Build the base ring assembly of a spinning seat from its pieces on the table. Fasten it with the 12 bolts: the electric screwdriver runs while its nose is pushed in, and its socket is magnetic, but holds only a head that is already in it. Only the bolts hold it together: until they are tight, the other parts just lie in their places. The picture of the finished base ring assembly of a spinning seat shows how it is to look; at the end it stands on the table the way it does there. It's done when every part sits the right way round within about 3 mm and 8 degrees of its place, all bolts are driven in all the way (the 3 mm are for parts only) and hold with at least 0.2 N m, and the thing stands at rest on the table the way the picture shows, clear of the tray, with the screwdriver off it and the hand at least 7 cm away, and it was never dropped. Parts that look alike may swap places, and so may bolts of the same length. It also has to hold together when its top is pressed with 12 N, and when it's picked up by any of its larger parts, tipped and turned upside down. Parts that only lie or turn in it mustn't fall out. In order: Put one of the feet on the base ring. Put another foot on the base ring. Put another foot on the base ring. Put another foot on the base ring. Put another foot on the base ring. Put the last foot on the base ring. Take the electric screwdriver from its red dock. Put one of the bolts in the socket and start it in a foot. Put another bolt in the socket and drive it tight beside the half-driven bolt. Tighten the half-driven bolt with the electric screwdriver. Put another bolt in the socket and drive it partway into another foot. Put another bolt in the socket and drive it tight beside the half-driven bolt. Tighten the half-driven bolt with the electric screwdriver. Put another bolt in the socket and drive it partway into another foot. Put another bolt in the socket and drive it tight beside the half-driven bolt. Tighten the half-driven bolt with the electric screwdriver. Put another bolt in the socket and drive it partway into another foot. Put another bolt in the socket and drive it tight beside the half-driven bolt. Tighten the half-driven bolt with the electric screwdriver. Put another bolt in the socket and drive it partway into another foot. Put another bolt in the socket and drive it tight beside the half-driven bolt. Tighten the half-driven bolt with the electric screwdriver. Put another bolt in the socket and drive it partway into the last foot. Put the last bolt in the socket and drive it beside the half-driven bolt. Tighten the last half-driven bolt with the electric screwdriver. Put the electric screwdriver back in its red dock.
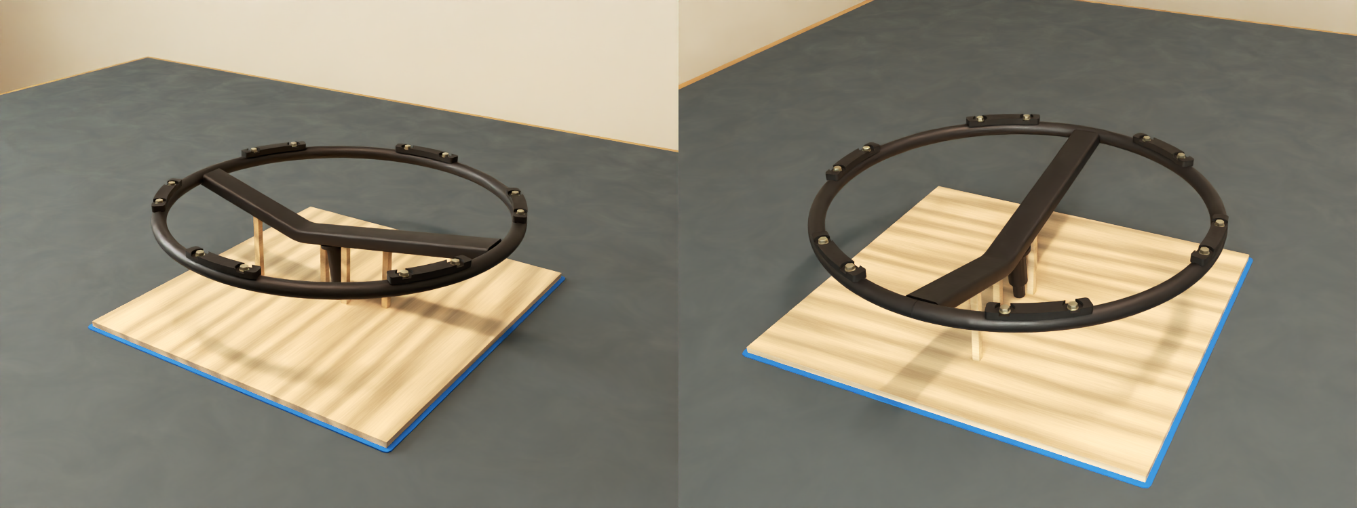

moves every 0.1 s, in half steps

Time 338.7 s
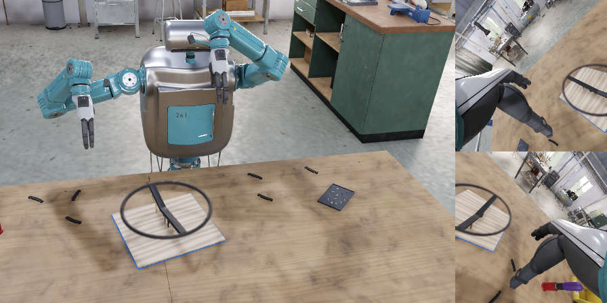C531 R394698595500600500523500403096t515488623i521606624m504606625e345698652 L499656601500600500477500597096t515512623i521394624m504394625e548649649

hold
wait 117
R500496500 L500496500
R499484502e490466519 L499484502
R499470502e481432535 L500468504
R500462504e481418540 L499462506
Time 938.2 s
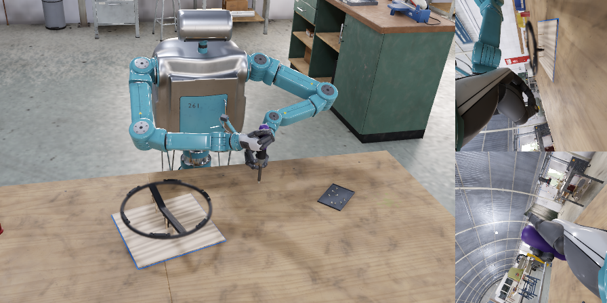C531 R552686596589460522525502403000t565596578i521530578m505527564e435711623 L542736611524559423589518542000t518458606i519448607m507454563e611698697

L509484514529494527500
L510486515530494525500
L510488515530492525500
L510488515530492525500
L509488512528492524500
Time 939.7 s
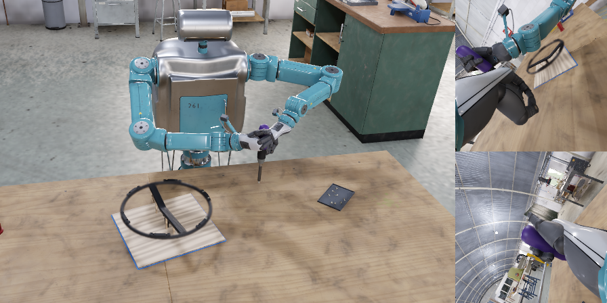C531 R552686596589460522525502403000t565596578i521530578m505527564e435711623 L547729622483597480564526572000t518458606i519448607m507454563e616682704

L499500502
hold
hold
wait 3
B500499500
B500491500
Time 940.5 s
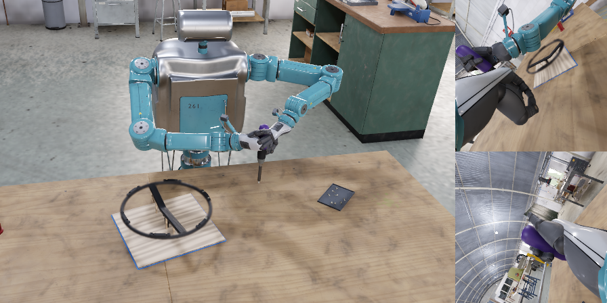C531 R552686595589460522525502403000t565596578i521530578m505527564e434711623 L546729622483597480564526572000t518458606i519448607m507454563e616682704

B500477500
B501462500
B501451500
B501445500
B501444500
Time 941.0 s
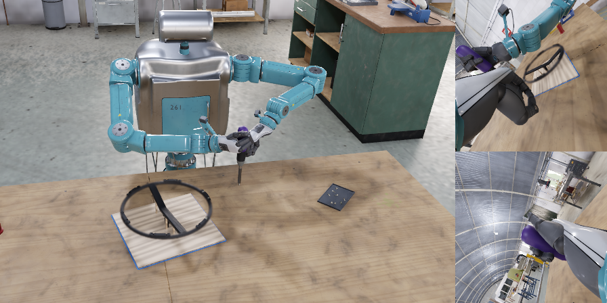C531 R531686590589460522525502403000t565596578i521530578m505527564e414711617 L526729617483597480564526572000t518458606i519448607m507454563e595682699

B501448500
B500458500
B500470500
B500485500
hold
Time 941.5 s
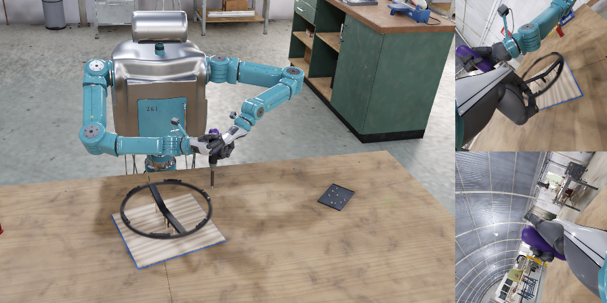C531 R510686585589460522525502403000t565596578i521530578m505527564e393711612 L505729612484597480564525572000t518458606i519448607m507454563e575682694

hold
hold
hold
hold
hold
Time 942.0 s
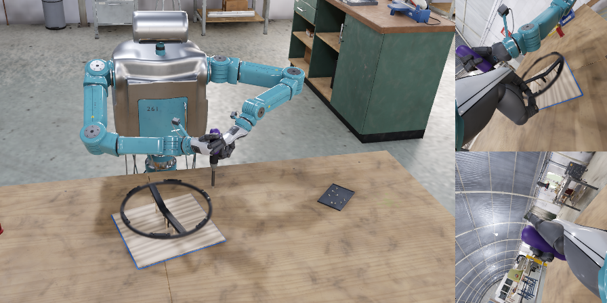C531 R511686585589460522525502403000t565596578i521530578m505527564e394711613 L506729612483597480564526572000t518458606i519448607m507454563e575682694

hold
hold
hold
L500500500
hold
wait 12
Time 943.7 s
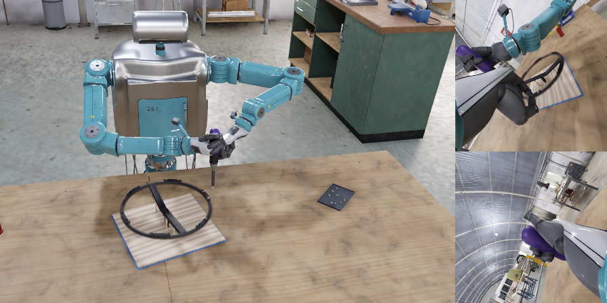C531 R511686585589460522525502403000t565596578i521530578m505527564e394711613 L506729612483597480564526572000t518458606i519448607m507454563e575682694

hold
hold
hold
hold
hold
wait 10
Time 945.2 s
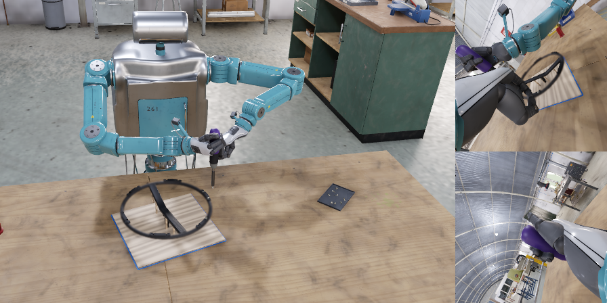C531 R511686585589460522525502403000t565596578i521530578m505527564e394711613 L506729612483597480564526572000t518458606i519448607m507454563e575682694

hold
hold
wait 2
R500496500 L499498497
R500492500 L499496486501496503500t500501499i500499500m500500502
R498484495 L497494467502492505500t500505501i499494501m500502507
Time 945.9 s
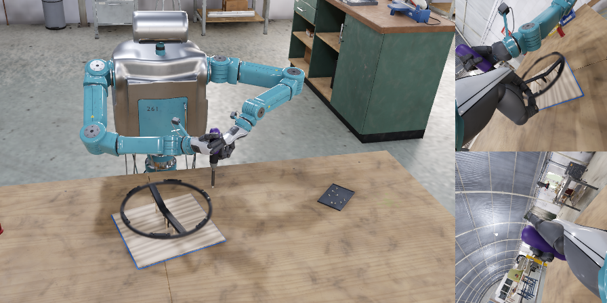C531 R511685585589460522525502403000t565596578i521530578m505527564e394710612 L506728611483597480563526573000t518459605i519448607m507454563e575682693

R495472479496504498500 L495490443502486508500t500508501i499491501
R491462461494508494500 L494486419503480511500
R486462438493510492500 L494488401503474515500m499500502
R481470417490514493500e518494501 L494496394504470518500m499500505
R478486406493516496500 L495504391505470516500m500500502
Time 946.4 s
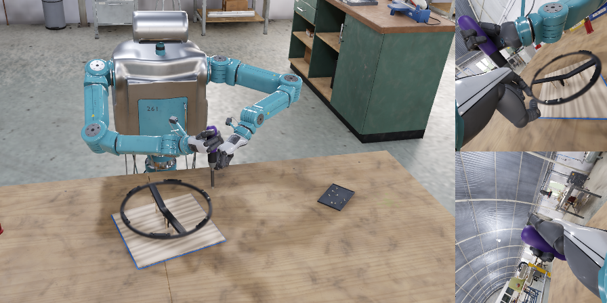C531 R508677572588456518518496402000t565596578i521530578m505527564e396709612 L504726589475595480545530584004t518466606i518439608m506457571e570684677

R478500402497518501500 L497514392505470516500m500500502e459512428
R476522405504520505500 L501526394504470518500m500500502
R477538412508518507500 L505536394502472517500m500500502
R478550427509516509500 L504546395503472515500
R485550444507512508500 L504554400504472514500
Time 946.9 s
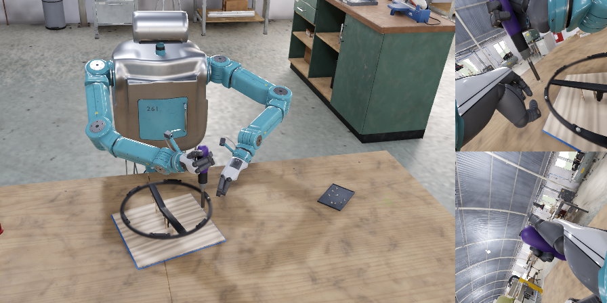C531 R502684548591459503502499400000t565596578i521530578m505527564e401705611 L504733561466591477517530594004t518467606i518439608m506457574e557690659

R491546466506508506500 L504562404502474513500e428534440
R496536482 L506564410502476513500
R499526493 L505562419501478512500
R501512498501502503500 L507554433501480510500
L507540454501486507500
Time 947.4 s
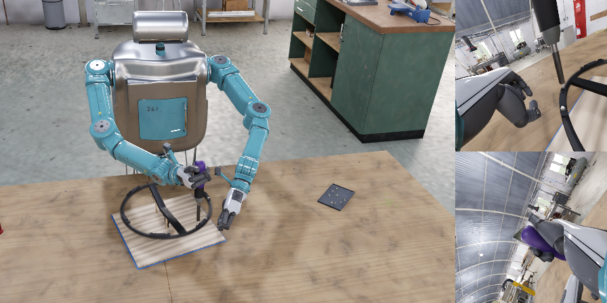C531 R501693543592461498499502400000t565596578i521530578m505527564e403706612 L505748538460588473494527596004t518467606i518439608m506457574e535700644

L505526473499490502500
L505514487
L503504495498498499500
R500500500
hold
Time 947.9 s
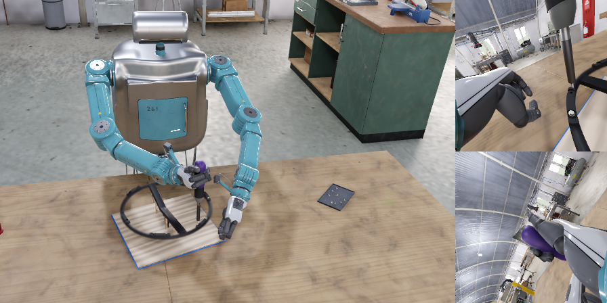C531 R501693543592461498498502400000t565596578i521530578m505527564e403706612 L506752535460587471490527596004t518467606i518439608m506457574e528702642

hold
hold
hold
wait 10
R501500498
R503504499
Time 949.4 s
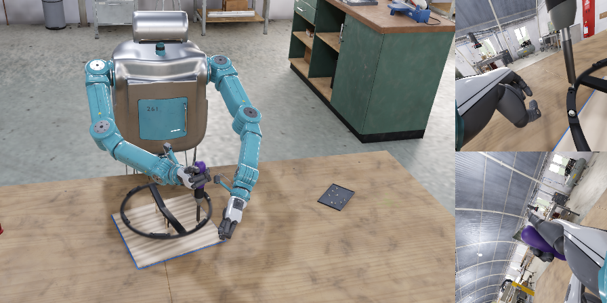C531 R501693543592462498498502400000t565596578i521530578m505527564e403706612 L506752535460587471490527596004t518467606i518439608m506457574e528702642

R504508500
R504512500
R503510499
R503504499
R503502499
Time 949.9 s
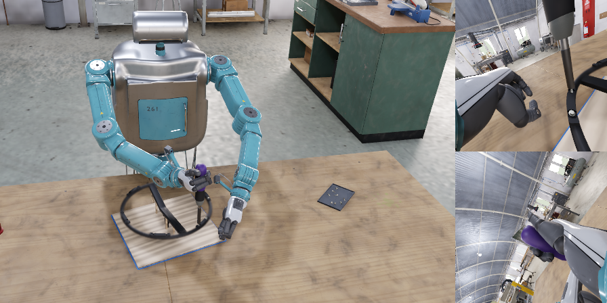C531 R502695543592461498498502400000t565596578i521530578m505527564e405706613 L506752535460587471490527596004t518467606i518439608m506457574e528702642

hold
R500502500
R500502500
hold
R503502499
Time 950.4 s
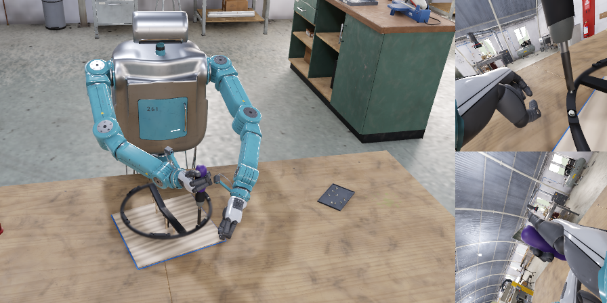C531 R502696543592461498498502400000t565596578i521530578m505527564e405706613 L506752535460587471490527596004t518467606i518439608m506457574e528702642

R503502499
R501502498
R498502499
R500502500
R500504500
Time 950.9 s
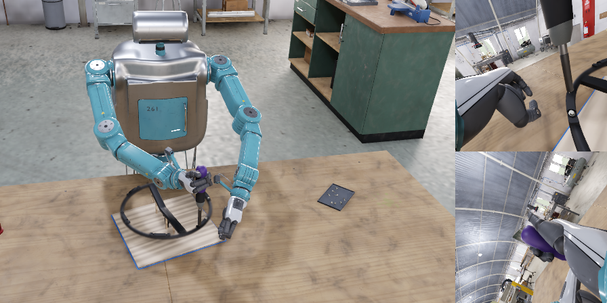C531 R502697543592461498498502400000t565596578i521530578m505527564e406706613 L506752535460587471490527596004t518467606i518439608m506457574e528702642

R500498500
hold
hold
hold
hold
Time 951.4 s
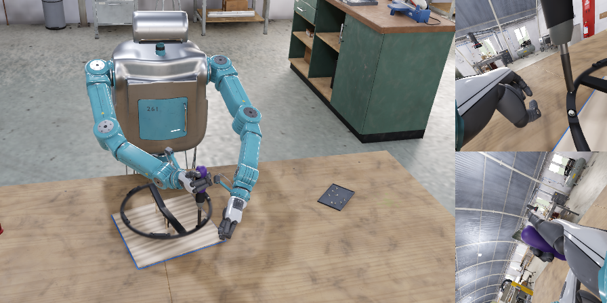C531 R502697543592462498498502400000t565596578i521530578m505527564e406706613 L506752535460587471490527596004t518467606i518439608m506457574e528702642

hold
hold
hold
hold
hold
hold
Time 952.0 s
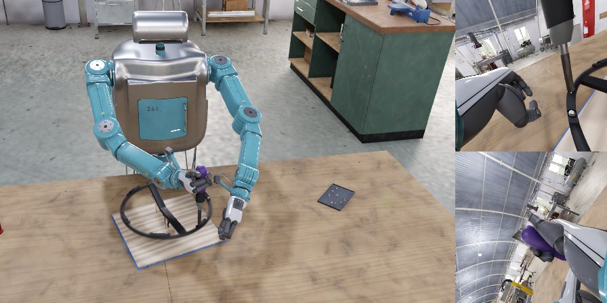C531 R502697543592462498498502400000t565596578i521530578m505527564e406706613 L506752535460587471490527596004t518467606i518439608m506457574e528702642

hold
hold
hold
hold
hold
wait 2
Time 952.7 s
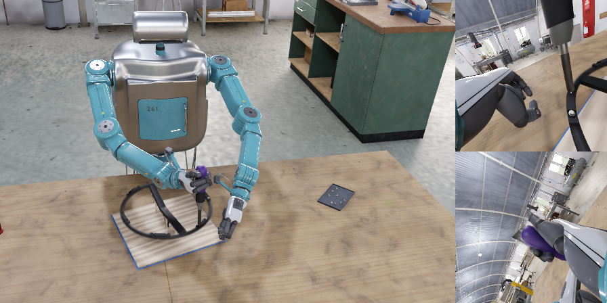C531 R502697543592461498498502400000t565596578i521530578m505527564e406706613 L506752535460587471490527596004t518467606i518439608m506457574e528702642

hold
hold
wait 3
R503496499
hold
R503496499
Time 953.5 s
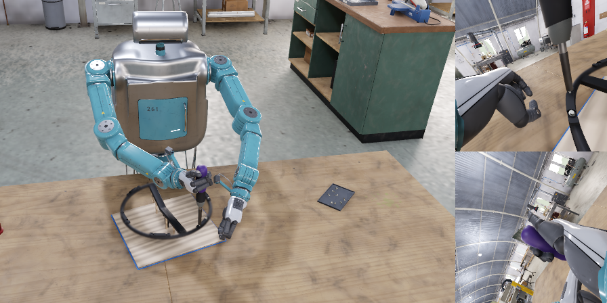C531 R503696543592461498498502400000t565596578i521530578m505527564e406706613 L506752535460587471490527596004t518467606i518439608m506457574e528702642

hold
R501500498
hold
R502502501
hold
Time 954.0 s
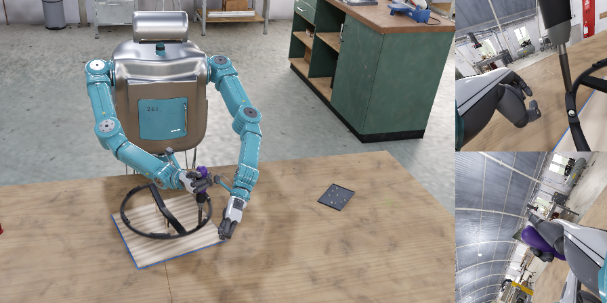C531 R503697543592461498498502400000t565596578i521530578m505527564e407706613 L506752535460587471490527596004t518467606i518439608m506457574e528702642

hold
hold
hold
hold
hold
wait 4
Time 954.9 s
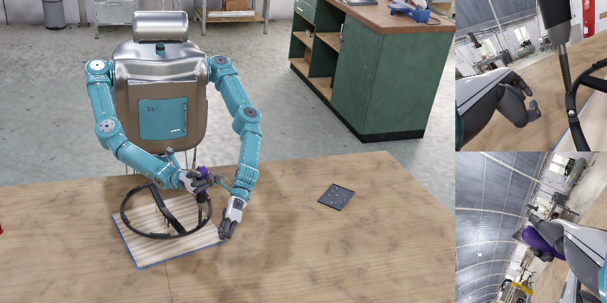C531 R503697543592462498498502400000t565596578i521530578m505527564e407706613 L506752535460587471490527596004t518467606i518439608m506457574e528702642

hold
hold
hold
hold
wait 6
R499498502
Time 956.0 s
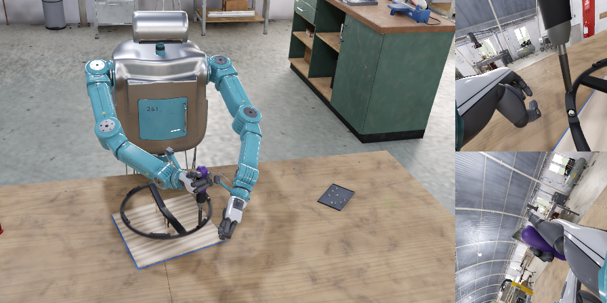C531 R503697543592462498498502400000t565596578i521530578m505527564e407706613 L506752535460587471490527596004t518467606i518439608m506457574e528702642

R498498504
R496498503500500500500
hold
R499498502
hold
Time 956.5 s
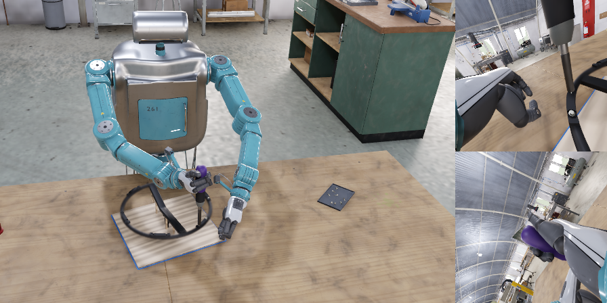C531 R502697543592461498498502400000t565596578i521530578m505527564e405706613 L506752535460587471490527596004t518467606i518439608m506457574e528702642

hold
R501500498
hold
R503500499
hold
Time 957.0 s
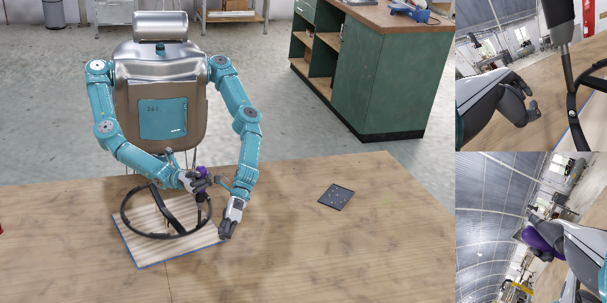C531 R502697543592461498498502400000t565596578i521530578m505527564e406706613 L506752535460587471490527596004t518467606i518439608m506457574e528702642

hold
hold
hold
hold
hold
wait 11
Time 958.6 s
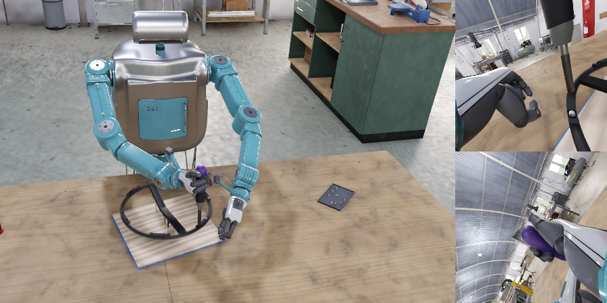C531 R502697543592462498498502400000t565596578i521530578m505527564e406706613 L506752535460587471490527596004t518467606i518439608m506457574e528702642

hold
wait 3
R500500500501500498500
hold
R500502500
R500504500
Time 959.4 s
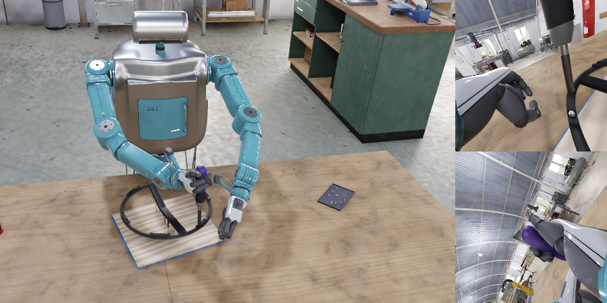C531 R502697543592461498498502400000t565596578i521530578m505527564e406706613 L506752535460587471490527596004t518467606i518439608m506457574e528702642

R500508500501500498500
R501510498
hold
R500508500
hold
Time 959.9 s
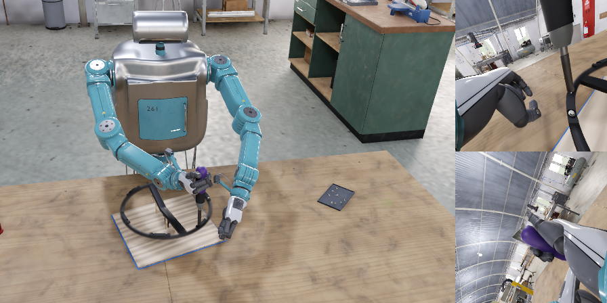C531 R502698543592461498499502400000t565596578i521530578m505527564e407706613 L506752535460587471490527596004t518467606i518439608m506457574e528702642

hold
hold
hold
hold
R499508502
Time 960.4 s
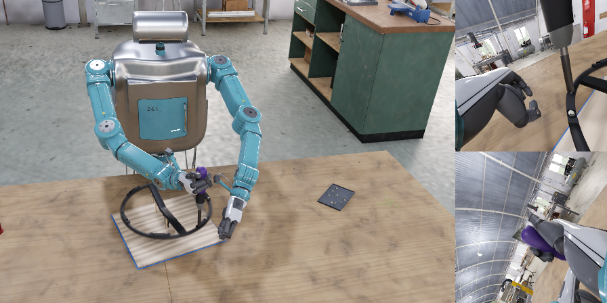C531 R502698543592461498499502400000t565596578i521530578m505527564e407706613 L506752535460587471490527596004t518467606i518439608m506457574e528702642

hold
hold
hold
R500508500
hold
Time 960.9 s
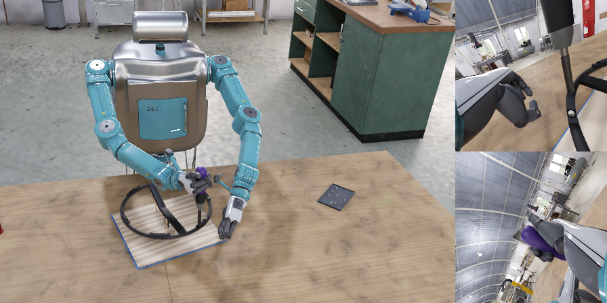C531 R502698543592461498499502400000t565596578i521530578m505527564e407706614 L506752535460587471490527596004t518467606i518439608m506457574e528702642

R500508500
R498508499
hold
R497510501
hold
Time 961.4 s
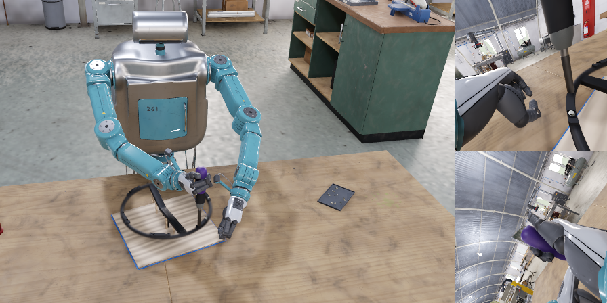C531 R502698543592461498499502400000t565596578i521530578m505527564e407706614 L506752535460587471490527596004t518467606i518439608m506457574e528702642

hold
hold
R500510500
hold
hold
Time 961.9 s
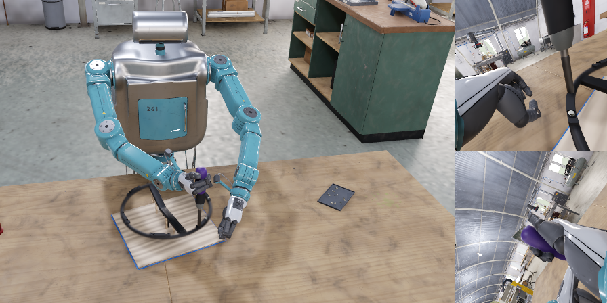C531 R502698543592461498499501400000t565596578i521530578m505527564e407706614 L506752535460587471490527596004t518467606i518439608m506457574e528702642

R500510500
hold
hold
R500510500
hold
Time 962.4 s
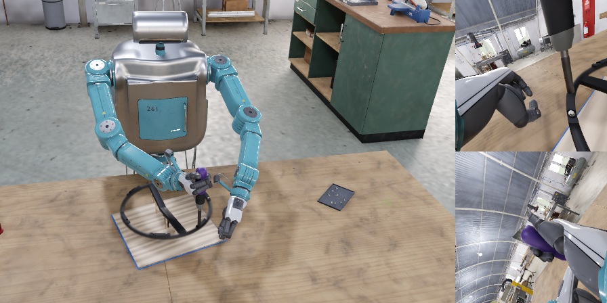C531 R502699543592461498499501400000t565596578i521530578m505527564e407706614 L506752535460587471490527596004t518467606i518439608m506457574e528702642

R500510500
hold
hold
hold
hold
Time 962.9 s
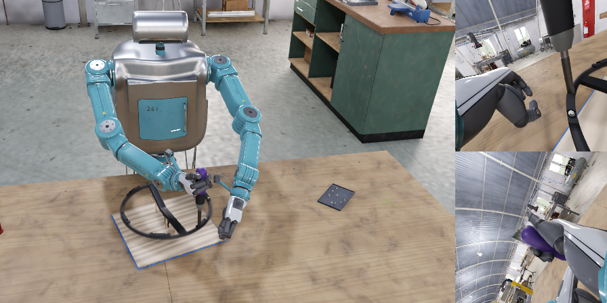C531 R502699543592461498499501400000t565596578i521530578m505527564e407706614 L506752535460587471490527596004t518467606i518439608m506457574e528702642

hold
hold
hold
hold
hold
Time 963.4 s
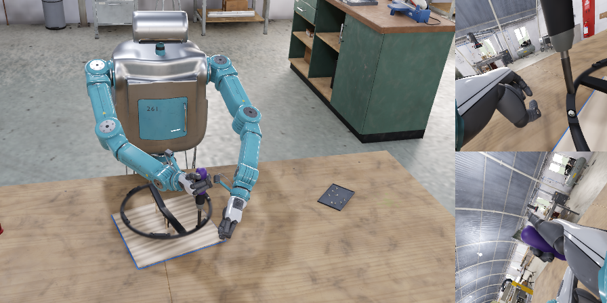C531 R502699543592461498499502400000t565596578i521529577m505527563e407706614 L506752535460587471490527596004t518467606i518439608m506457574e528702642

hold
hold
hold
hold
hold
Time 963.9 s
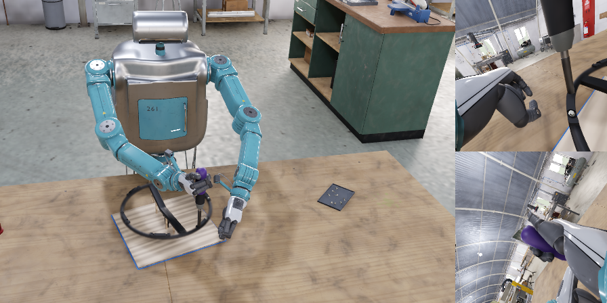C531 R502699543592461498499501400000t565596578i521530578m505527564e407706614 L506752535460587471490527596004t518467606i518439608m506457574e528702642

hold
hold
R500506500
R500502500
R500492500
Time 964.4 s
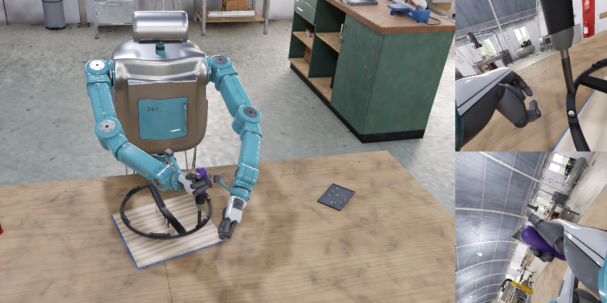C531 R502698543592461498499502400000t565596578i521530578m505527564e407706614 L506752535460587471490527596004t518467606i518439608m506457574e528702642

R500482500
R504476509
R512472520
R518488530
R522496535
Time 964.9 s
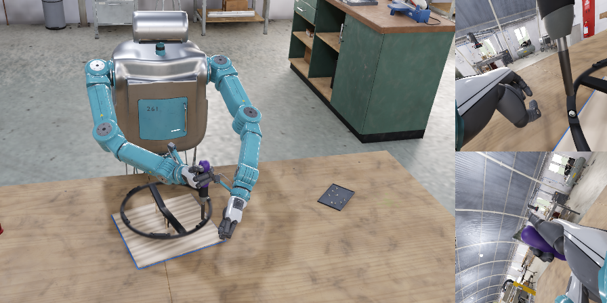C531 R505694547592460498498502400000t565596578i521530578m505527564e405709614 L506752535460587471490527596004t518467606i518439608m506457574e528702642

R520498531
R514498524498500499500
R507500513
hold
hold
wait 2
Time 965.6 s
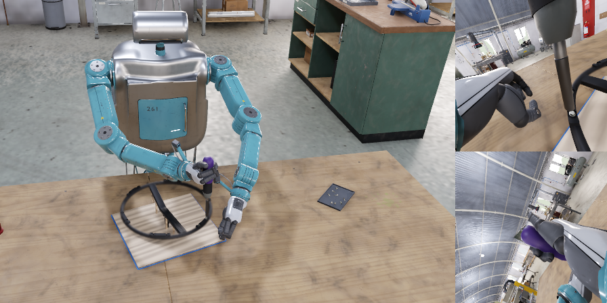C531 R507694552591459498498502400000t565596578i521530578m505527564e406712616 L506752535460587471490527596004t518467606i518439608m506457574e528702642

hold
hold
hold
hold
hold
R502498501501500503500
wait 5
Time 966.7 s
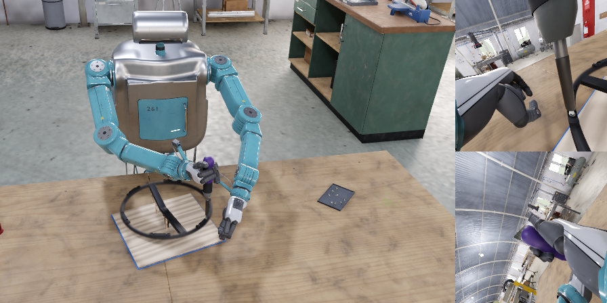C531 R507694552592460498498502400000t565596578i521530578m505527564e406712616 L506752535460587471490527596004t518467606i518439608m506457574e528702642

hold
R500500500
R498504499
R497508501
R497510501
R500510500
R498508499
